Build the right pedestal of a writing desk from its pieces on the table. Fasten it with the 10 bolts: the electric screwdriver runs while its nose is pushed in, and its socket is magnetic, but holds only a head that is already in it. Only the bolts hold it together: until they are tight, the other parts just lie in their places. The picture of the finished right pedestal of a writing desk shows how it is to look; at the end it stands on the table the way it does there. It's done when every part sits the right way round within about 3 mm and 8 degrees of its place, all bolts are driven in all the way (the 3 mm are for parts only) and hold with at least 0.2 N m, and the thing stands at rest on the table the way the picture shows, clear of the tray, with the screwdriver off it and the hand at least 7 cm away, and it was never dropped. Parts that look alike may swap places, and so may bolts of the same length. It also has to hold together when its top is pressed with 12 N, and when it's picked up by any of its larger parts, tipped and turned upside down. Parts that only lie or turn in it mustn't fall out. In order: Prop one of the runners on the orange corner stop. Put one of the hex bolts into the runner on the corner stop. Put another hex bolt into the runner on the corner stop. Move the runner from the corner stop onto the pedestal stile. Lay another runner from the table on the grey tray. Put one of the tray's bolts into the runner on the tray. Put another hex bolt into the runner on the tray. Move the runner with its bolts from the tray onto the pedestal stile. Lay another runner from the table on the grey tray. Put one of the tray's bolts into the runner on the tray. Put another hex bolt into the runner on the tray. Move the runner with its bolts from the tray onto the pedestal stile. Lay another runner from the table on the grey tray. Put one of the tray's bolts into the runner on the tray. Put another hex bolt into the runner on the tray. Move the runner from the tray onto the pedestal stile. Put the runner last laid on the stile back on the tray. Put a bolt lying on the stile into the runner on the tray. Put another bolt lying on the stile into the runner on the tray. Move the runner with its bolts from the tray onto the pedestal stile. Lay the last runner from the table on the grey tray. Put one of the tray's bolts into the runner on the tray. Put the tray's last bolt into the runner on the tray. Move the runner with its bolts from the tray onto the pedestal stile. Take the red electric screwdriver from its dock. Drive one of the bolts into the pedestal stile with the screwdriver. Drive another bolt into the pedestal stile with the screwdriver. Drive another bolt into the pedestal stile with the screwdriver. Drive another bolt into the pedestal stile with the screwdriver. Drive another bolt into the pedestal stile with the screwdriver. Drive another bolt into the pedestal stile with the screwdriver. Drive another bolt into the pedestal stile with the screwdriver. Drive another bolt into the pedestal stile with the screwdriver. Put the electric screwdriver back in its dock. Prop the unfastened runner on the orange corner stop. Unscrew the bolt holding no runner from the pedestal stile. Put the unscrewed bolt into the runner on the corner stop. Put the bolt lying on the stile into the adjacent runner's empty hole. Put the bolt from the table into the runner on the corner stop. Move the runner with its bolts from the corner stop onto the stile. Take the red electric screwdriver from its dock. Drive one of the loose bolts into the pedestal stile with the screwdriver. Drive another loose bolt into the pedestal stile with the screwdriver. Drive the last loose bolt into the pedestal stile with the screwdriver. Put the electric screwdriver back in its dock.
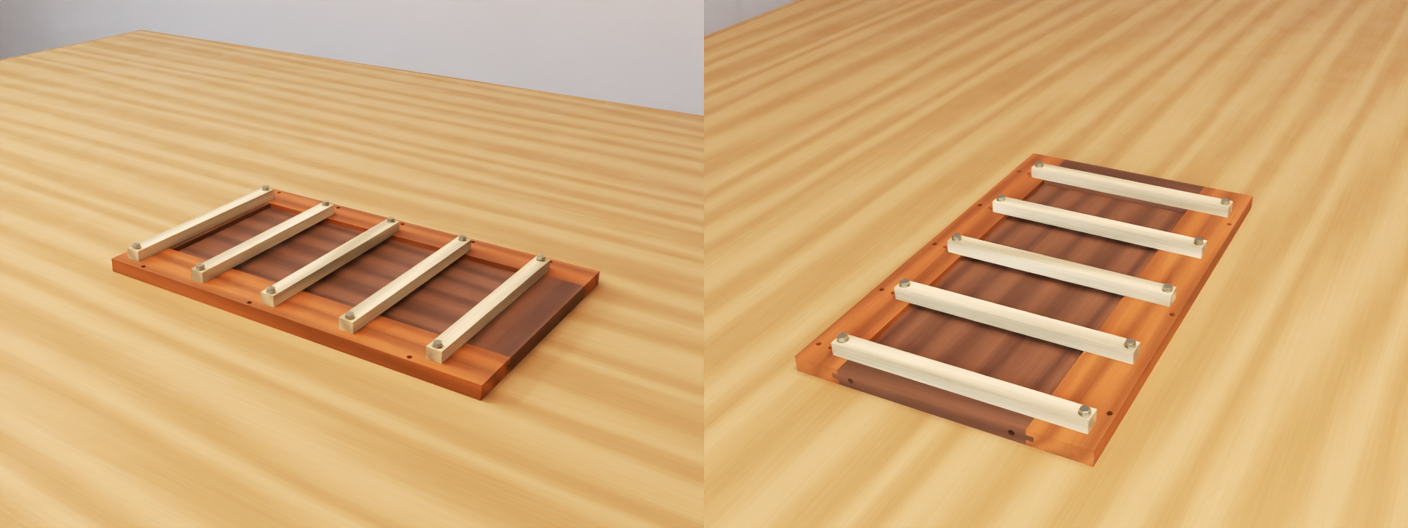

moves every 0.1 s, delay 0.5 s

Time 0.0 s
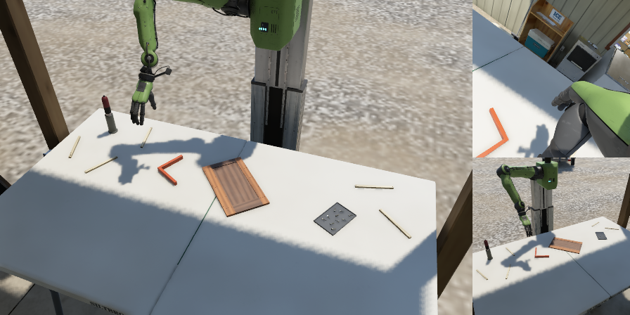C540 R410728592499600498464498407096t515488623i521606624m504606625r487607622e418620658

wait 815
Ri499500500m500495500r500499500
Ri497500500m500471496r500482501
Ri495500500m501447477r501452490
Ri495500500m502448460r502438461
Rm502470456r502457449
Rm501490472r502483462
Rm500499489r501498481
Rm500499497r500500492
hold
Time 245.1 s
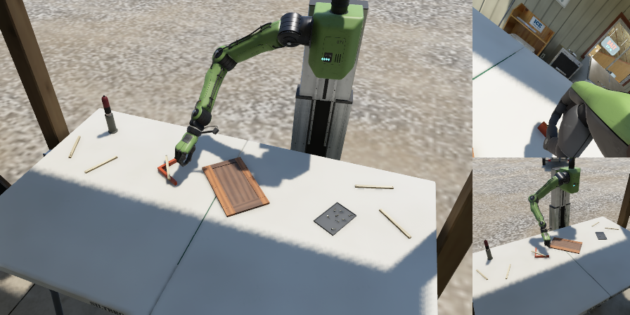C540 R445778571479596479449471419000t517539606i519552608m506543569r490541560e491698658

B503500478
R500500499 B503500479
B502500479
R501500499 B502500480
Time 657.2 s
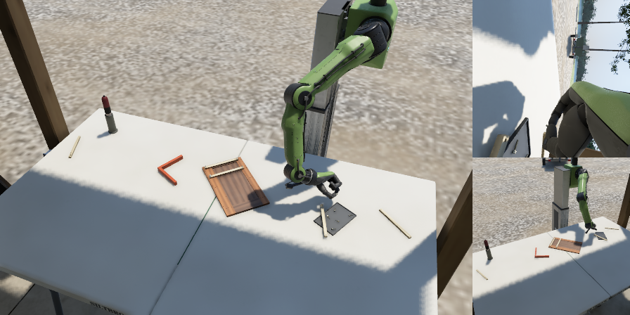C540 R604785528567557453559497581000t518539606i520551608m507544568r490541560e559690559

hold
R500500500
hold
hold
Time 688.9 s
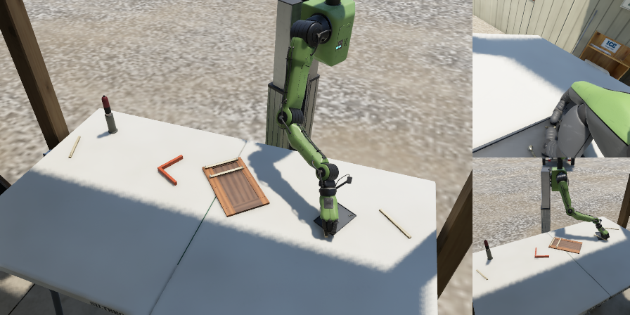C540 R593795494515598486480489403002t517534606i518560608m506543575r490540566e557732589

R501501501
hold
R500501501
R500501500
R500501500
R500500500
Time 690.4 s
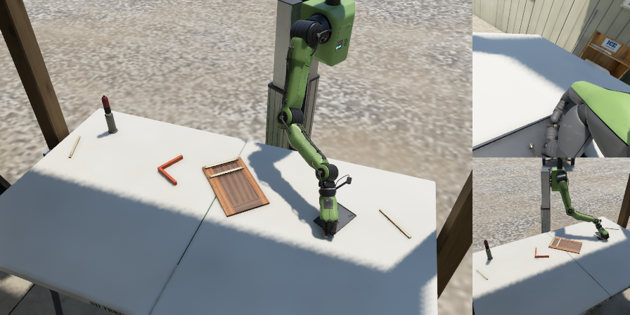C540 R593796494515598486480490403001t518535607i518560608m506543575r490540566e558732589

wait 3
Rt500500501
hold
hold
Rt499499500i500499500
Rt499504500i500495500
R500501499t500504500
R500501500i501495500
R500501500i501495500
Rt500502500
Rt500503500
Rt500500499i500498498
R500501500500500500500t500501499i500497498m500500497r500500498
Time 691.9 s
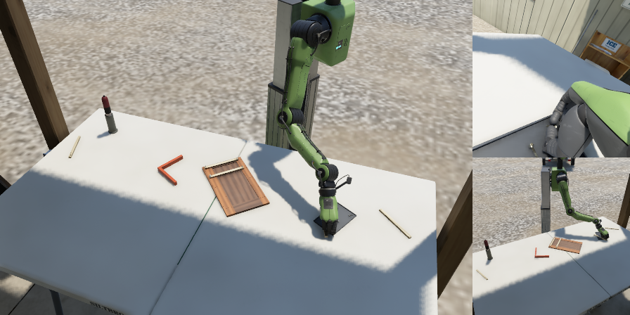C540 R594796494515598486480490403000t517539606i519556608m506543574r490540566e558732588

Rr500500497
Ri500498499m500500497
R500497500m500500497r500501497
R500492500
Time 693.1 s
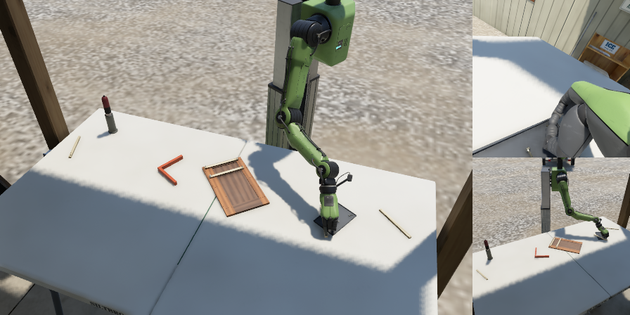C540 R593791494514598485480488403000t517539606i519552608m506543569r490541561e555732589

hold
hold
hold
Rt500502499
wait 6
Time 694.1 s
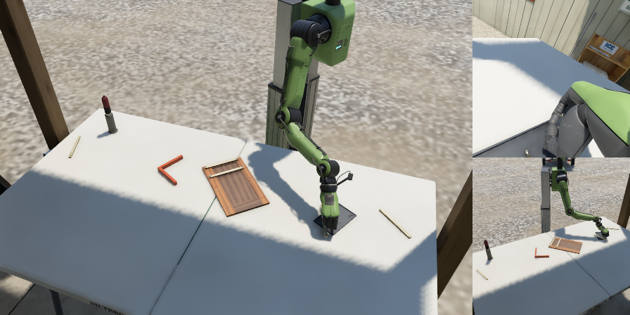C540 R593791494514598485480488403000t517539606i519552608m506543569r490541560e556732589

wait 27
Rt501503498
hold
hold
Rt500502499
hold
hold
hold
hold
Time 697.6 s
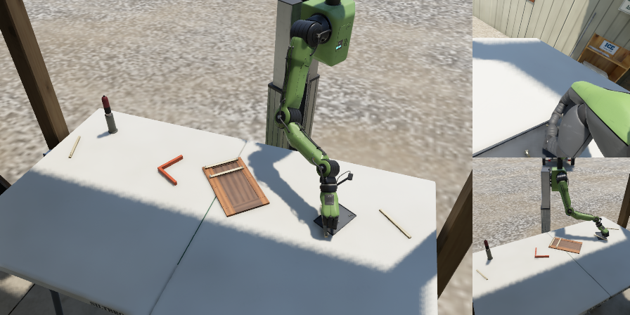C540 R593791494514598485480488403000t518539606i519552608m506543569r490541560e556732589

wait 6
Rt500503498
hold
hold
Ri500498500
hold
R500500500500500500500
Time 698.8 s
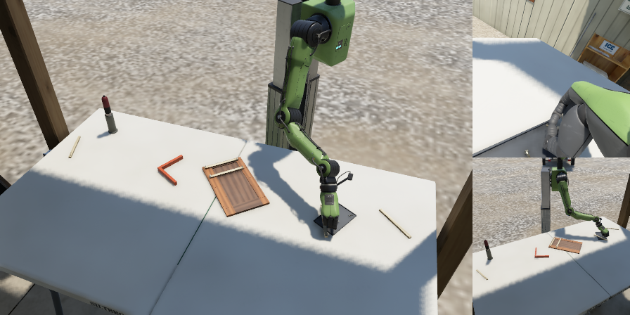C540 R593791494514598485480488403000t518539606i519552608m506543569r490541560e556732589

R500498499499499500500
R499496497497496501500t501502499
R498493494495493503500i501498498
R498491492494491505500
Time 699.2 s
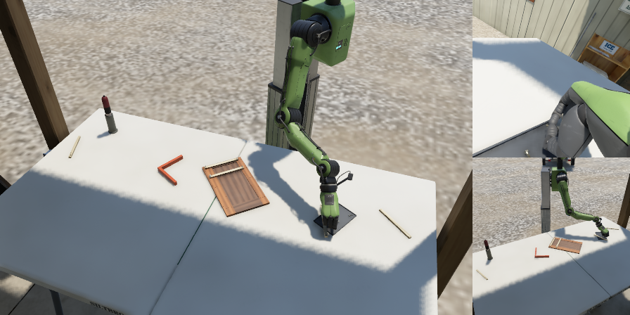C540 R593791494514598485480488403000t517539606i519552608m506543569r490541560e556732589

R497489490492489506500
R496488488491488506500
R496488488490488506500
R496488488490488507500
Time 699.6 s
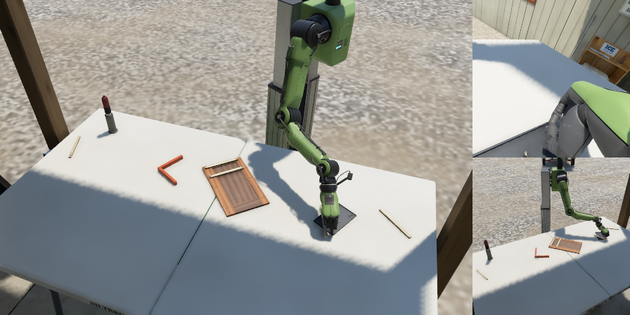C540 R593790493513598483484485402000t517540606i519552609m506543569r490541560e554731589

R496487488490489507500
R497487488490489507500
R496487489490489508500
R496486489490490508500
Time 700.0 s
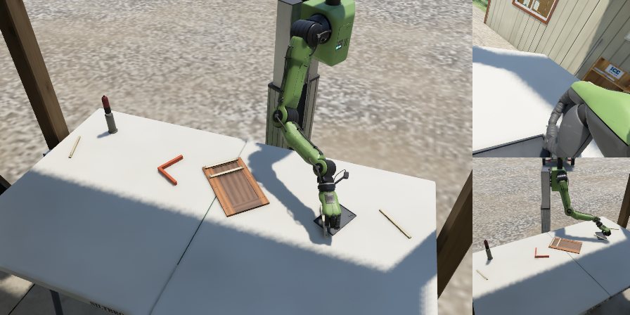C540 R592785488508596473502473404000t518540606i520552608m506543569r490541560e551730588

R496487489490490507500
R497489490491492506500
R497491493493494505500
R499493495495496504500
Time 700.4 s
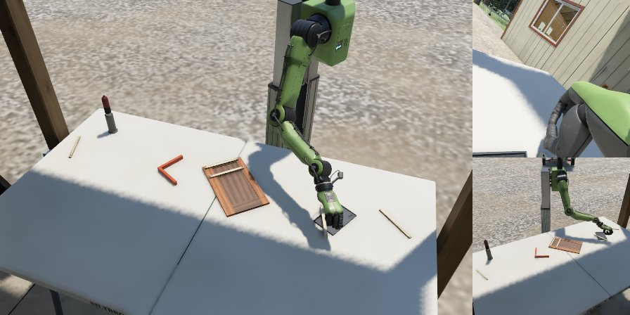C540 R590779482504591460522460411000t518540606i520552608m506543569r490541560e548728587

R499496497497498502500
hold
hold
R500500501500500500500
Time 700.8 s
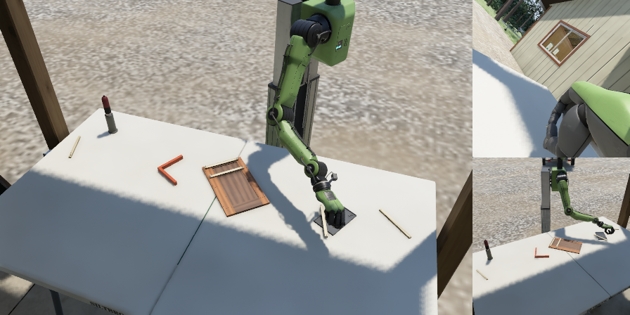C540 R589774477501585448538451421000t518540606i520552608m506543569r490541560e546726586

hold
R501500500
hold
Ri500497498 B501500501
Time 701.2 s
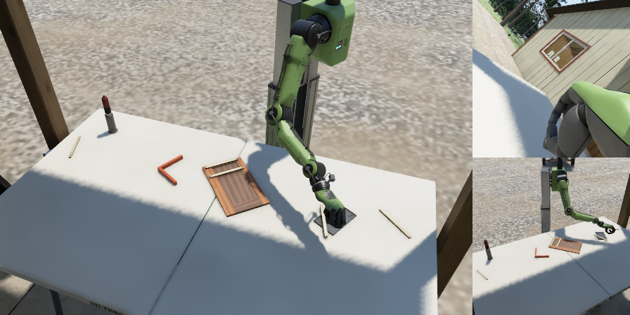C540 R588772476500583445541450424000t518540606i520552608m506543569r490541560e546726585

R502500500 B503500503
R504500500 B504500505
R506501500 B506500507
R506500500500499501500 B508500509
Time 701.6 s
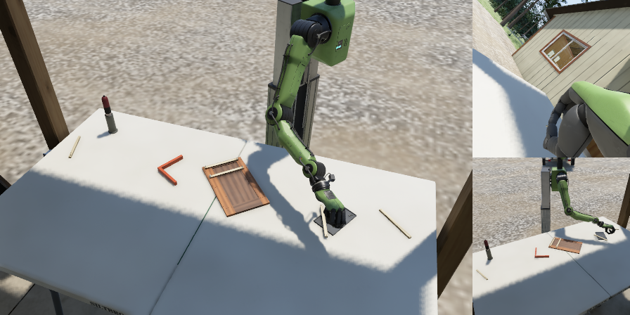C540 R588772476500583445542450424000t518540606i520552608m506543569r490541560e546726585

R506500500 B510500511
R506500500500499500500t500501500 B511500512
R506500500 B512500513
R505500500 B514500515
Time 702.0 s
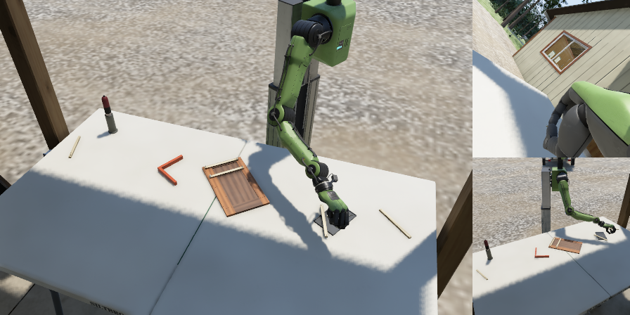C540 R592772475501583445542450425000t518540606i519552608m506543569r490541560e548726584

R504500501500499500500t500502499 B515500516
R504500501 B515500516
R503500500 B515500517
R502499500i500498499 B516500518
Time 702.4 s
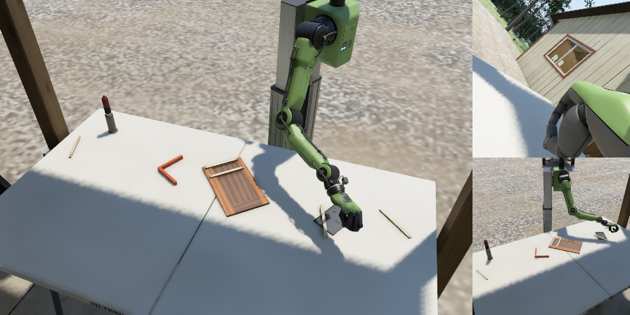C540 R606772471503583445546450427000t518539606i519552608m506543569r490541560e557727578

R502500501 B517500518
B516500517
R500500500 B516500517
B515500516
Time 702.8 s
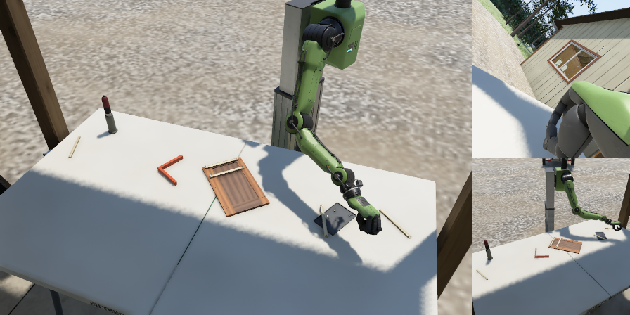C540 R619772468506583445550450429000t518539606i519552608m506543569r490541560e564727573

R498499500 B514500515
R498500500 B513500514
R497500499 B513500513
R497500499500500500500 B512500512
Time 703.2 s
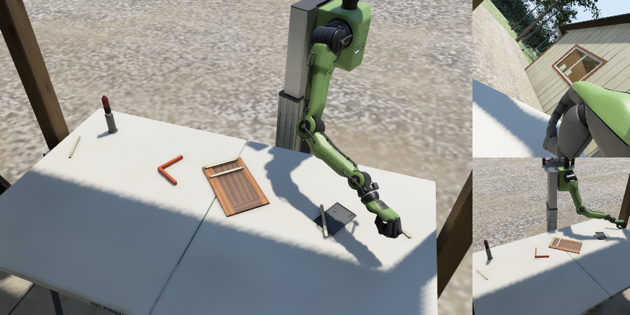C540 R637772464509583445554450432000t518539606i519552608m506543569r490541560e577728565

R496500499 B510500510
R496500500 B508500508
R494499500500501500500t500503498 B506500506
R494499499 B504500505
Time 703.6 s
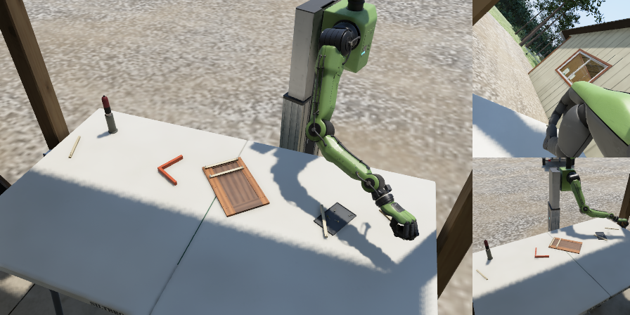C540 R649772461512583446557450435000t518539606i519552608m506543569r490541560e585727560

R494499499 B502500503
R494499499500501500500t500502499
R494499499
R496500499
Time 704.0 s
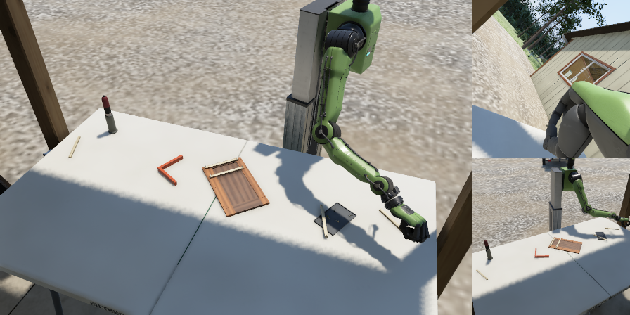C540 R655772460513583446558450436000t518539606i519552608m506543569r490541560e589727557

R497500499
hold
hold
hold
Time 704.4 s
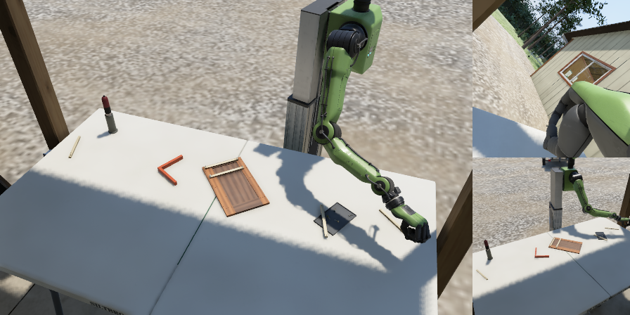C540 R654772459512583446558450436000t518539606i519552608m506543569r490541560e589726556

R501500501t500503498
hold
hold
hold
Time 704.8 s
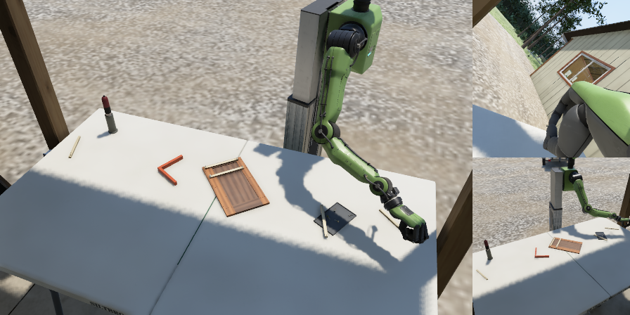C540 R653772459512583446558450436000t518539606i519552608m506543569r490541560e588726556

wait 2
R497501501499499501500
R492502503497497503500
R486504505495494506500
R481505507494492508500
R476507508493491510500
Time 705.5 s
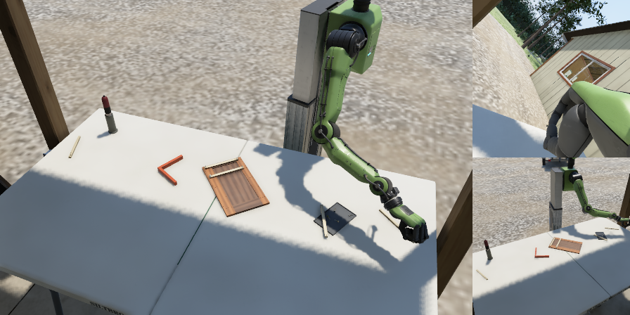C540 R653772459512583446558450436000t517539606i519552608m506543569r490541560e588726556

R473507509492490511500
R473507510492489511500
R473508510493489511500
R473509510493490512500
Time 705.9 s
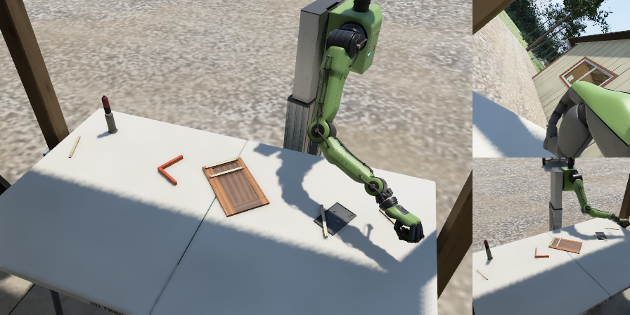C540 R648773460510580442566451444000t517539606i519552608m506543569r490541560e582725557

R473508511493489512500
R473508511494489511500
R473507511494489511500
R471507511494489512500i500498500
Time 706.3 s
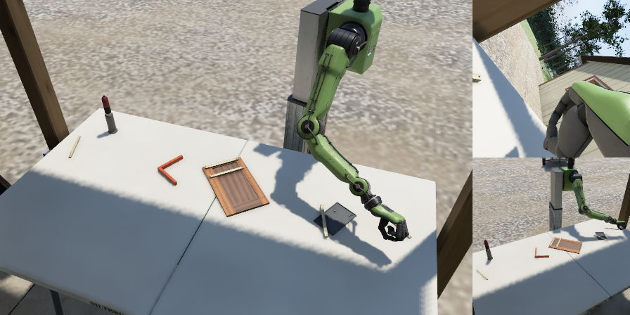C540 R636777464507575434582458461000t517539606i519552608m506543569r490541560e571722559

R470507511494489512500
R470507511494489512500
R471507512495488512500
R471507513495488511500t501502499i501498498
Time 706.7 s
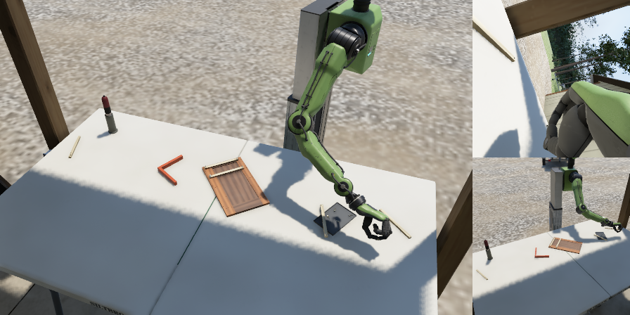C540 R624780469506569427593470479000t517539606i519552608m506543569r490541560e562717560

R471507513495488511500
R470507513495489512500
R469507513495489512500
R470507513496489511500
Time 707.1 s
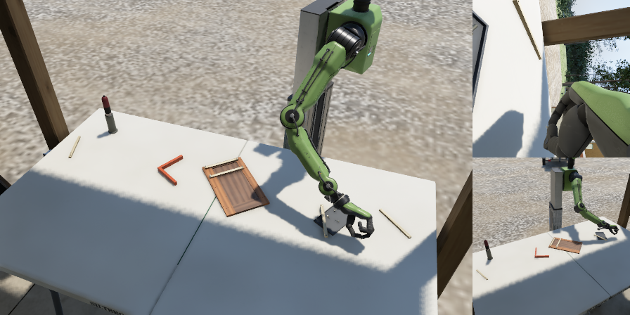C540 R611783473507563423599487498000t517540605i519552609m506543569r490541560e554711561

R472506513497490510500
R478505511498493508500
R484504508498495506500
R491502504499497503500
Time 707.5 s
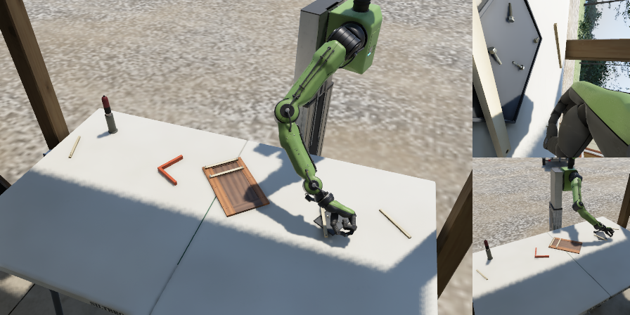C540 R598786479511558420599505517000t518540605i520552609m506543569r490541560e548706562

hold
hold
hold
hold
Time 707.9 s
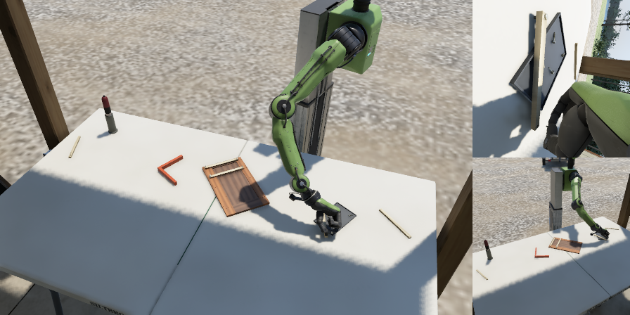C540 R589789484513556419595517528000t518540605i520552608m506543569r490541560e545702562

Ri500497498
hold
hold
hold
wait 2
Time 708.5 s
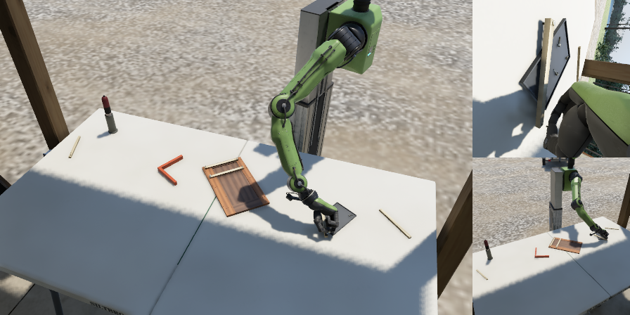C540 R588789484514556419594518528000t518540605i520552608m506543569r490541560e544702562

hold
Rt500502500
hold
hold
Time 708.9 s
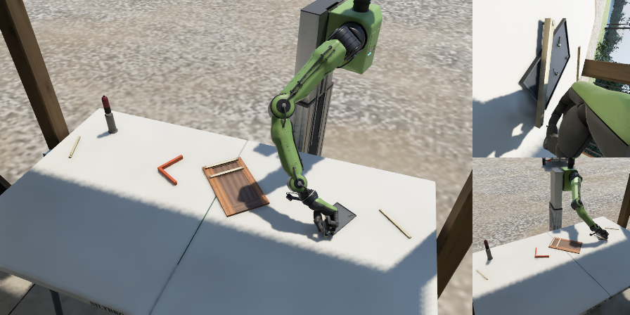C540 R588789484514557419594518528000t518540606i519552608m506543569r490541560e544702562

hold
hold
hold
hold
hold
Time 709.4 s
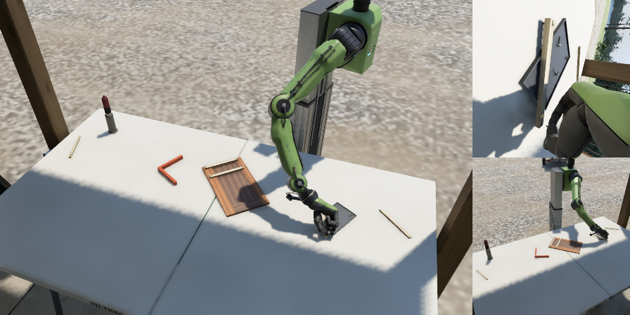C540 R588789484514557419594518528000t518539606i519552608m506543569r490541560e544702562

hold
R499501500501502499500
R498503500502503498500
R498503501
R499503501500501500500
R500502500500502500500
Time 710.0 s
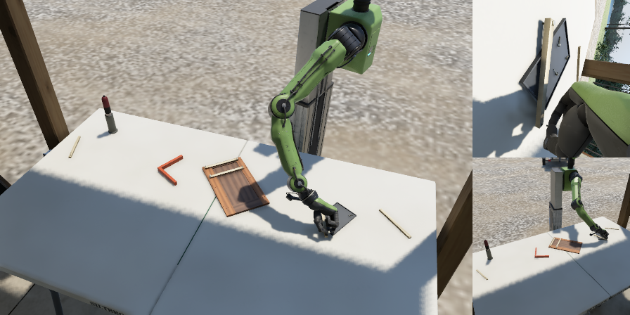C540 R588789484514557419594518528000t518539607i519552608m506543569r490541560e544702562

hold
R500501500i500498499
hold
R500501500500501500500t501502498
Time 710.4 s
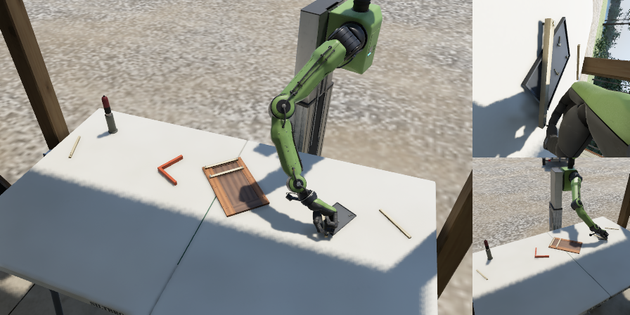C540 R587790484512558419595516525000t518539607i519552608m506543569r490541560e545703563

R501500500
R501500500
hold
hold
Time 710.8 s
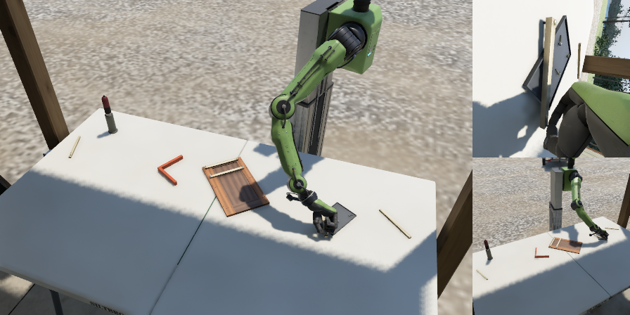C540 R587791484511558419596516524000t517539607i519552608m506543569r490541560e545703563

hold
hold
hold
hold
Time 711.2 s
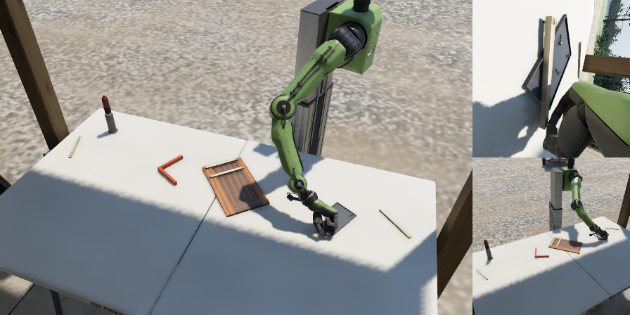C540 R587791484510558419596516523000t518539606i519552608m506543569r490541560e545704563

hold
hold
hold
Rt500503499
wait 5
